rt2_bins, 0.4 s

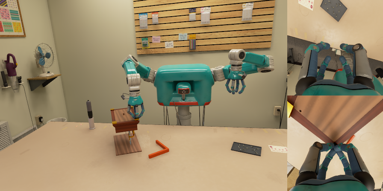R 597 -268 220, 0 0 -100, -36 93 0, 13, tips 0 -12 121, 5 0 118, 0 14 122, -4 0 116. L 408 299 307, 0 0 -100, 87 -50 0, 38, tips 0 26 123, 26 0 124, 0 -26 123, -26 0 123. Base. Camera 1654 -11 643, -95 -19 -27, -17 98 -7

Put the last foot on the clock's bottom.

0 128 128 125 128 128 128 255 128 128 128 128 128 128 128 128 128 128 128 128 128 128 128 128 128 128 177 128 128 128 128 128 128 128 128 128 128 128 128 128 128 128
